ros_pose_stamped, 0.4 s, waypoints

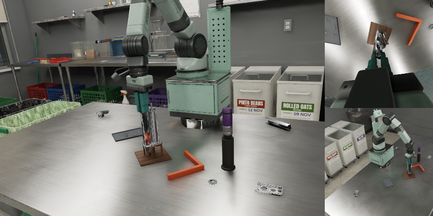R 419 -42 200, 0 0 -100, 27 96 0, 15. Camera 1164 505 480, -81 -50 -29, -50 86 -9
pose: {position: {x: 0.4187, y: -0.0416, z: 0.2004}, orientation: {x: 0.136, y: 0.991, z: 0.001, w: 0.001}}
gripper: {position: 0.0149}

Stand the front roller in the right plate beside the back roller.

pose: {position: {x: 0.4185, y: -0.0417, z: 0.2134}, orientation: {x: 0.140, y: 0.990, z: 0.001, w: 0.001}}
gripper: {position: 0.0090}
